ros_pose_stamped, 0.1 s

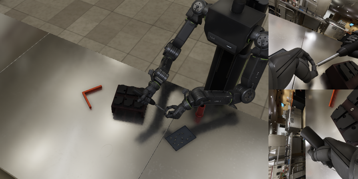R 738 -53 220, 78 60 17, 54 -52 -66, 0, tips 30 54 86, 17 30 60, 4 28 60, -7 25 57, -17 24 55. L 629 14 103, 30 -82 -48, -87 -44 21, 0, tips 15 -33 90, 16 -44 91, 5 -36 57, -8 -35 50, -18 -34 45. Base. Camera 1361 515 1326, -45 -46 -76, -71 71 0
right_pose: {position: {x: 0.7379, y: -0.0534, z: 0.2203}, orientation: {x: -0.644, y: 0.026, z: -0.587, w: 0.490}}
right_gripper: {position: 0.0000}
right_thumb: {thumb_x: 0.0299, thumb_y: 0.0541, thumb_z: 0.0864}
right_index: {index_x: 0.0165, index_y: 0.0298, index_z: 0.0602}
right_middle: {middle_x: 0.0043, middle_y: 0.0283, middle_z: 0.0600}
right_ring: {ring_x: -0.0073, ring_y: 0.0249, ring_z: 0.0569}
right_little: {little_x: -0.0174, little_y: 0.0239, little_z: 0.0554}
left_pose: {position: {x: 0.6288, y: 0.0142, z: 0.1034}, orientation: {x: 0.760, y: -0.406, z: 0.377, w: 0.340}}
left_gripper: {position: 0.0000}
left_thumb: {thumb_x: 0.0149, thumb_y: -0.0335, thumb_z: 0.0902}
left_index: {index_x: 0.0161, index_y: -0.0442, index_z: 0.0915}
left_middle: {middle_x: 0.0053, middle_y: -0.0365, middle_z: 0.0567}
left_ring: {ring_x: -0.0082, ring_y: -0.0350, ring_z: 0.0503}
left_little: {little_x: -0.0182, little_y: -0.0342, little_z: 0.0455}
base: {forward: 0.0000, left: 0.0000, turn_left: 0.000}

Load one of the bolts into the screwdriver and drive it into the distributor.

right_pose: {position: {x: 0.7379, y: -0.0533, z: 0.2208}, orientation: {x: -0.646, y: 0.026, z: -0.586, w: 0.489}}
right_thumb: {thumb_x: 0.0279, thumb_y: 0.0640, thumb_z: 0.0795}
right_index: {index_x: 0.0177, index_y: 0.0368, index_z: 0.0452}
right_middle: {middle_x: 0.0046, middle_y: 0.0370, middle_z: 0.0467}
right_ring: {ring_x: -0.0085, ring_y: 0.0359, ring_z: 0.0409}
right_little: {little_x: -0.0187, little_y: 0.0348, little_z: 0.0374}
left_pose: {position: {x: 0.6292, y: 0.0121, z: 0.1047}, orientation: {x: 0.760, y: -0.399, z: 0.381, w: 0.344}}
left_gripper: {position: 0.0006}
left_thumb: {thumb_x: 0.0148, thumb_y: -0.0355, thumb_z: 0.0895}
left_index: {index_x: 0.0165, index_y: -0.0421, index_z: 0.0902}
left_middle: {middle_x: 0.0053, middle_y: -0.0365, middle_z: 0.0568}
left_ring: {ring_x: -0.0090, ring_y: -0.0350, ring_z: 0.0502}
left_little: {little_x: -0.0178, little_y: -0.0346, little_z: 0.0449}
base: {forward: 0.0001, left: 0.0000, turn_left: 0.000}
